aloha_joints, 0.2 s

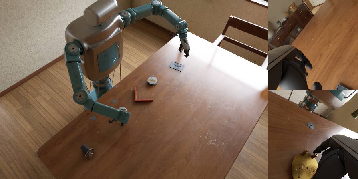R joints 67 33 -64 62 98 -96 -110, 491 -228 777, 0 0 -100, -69 72 0, 59, tips 15 -4 125, 15 97 126, 6 44 74. L joints 88 82 -81 98 91 -50 -5, 518 440 932, 0 0 -100, -94 33 0, 22, tips 17 -21 106, 17 -73 108, 6 -43 74. Torso joints 255. Base. Camera 1024 -719 2031, -40 46 -79, 75 66 1
[1.528, 1.436, -1.415, 1.705, 1.594, -0.874, -0.093, 0.23, 0.017, -0.021, 0.106, 0.017, -0.073, 0.108, 0.006, -0.043, 0.074, 1.173, 0.572, -1.119, 1.074, 1.709, -1.675, -1.923, 0.62, 0.015, -0.004, 0.125, 0.015, 0.097, 0.126, 0.006, 0.044, 0.074, 0.255, 0.000, 0.000, 0.000]

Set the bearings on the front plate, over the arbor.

[1.528, 1.436, -1.415, 1.705, 1.594, -0.874, -0.093, 0.23, 0.017, -0.021, 0.106, 0.017, -0.072, 0.108, 0.006, -0.043, 0.074, 1.173, 0.572, -1.119, 1.074, 1.709, -1.675, -1.923, 0.48, 0.015, 0.006, 0.125, 0.015, 0.087, 0.126, 0.006, 0.044, 0.074, 0.255, 0.000, 0.000, 0.000]
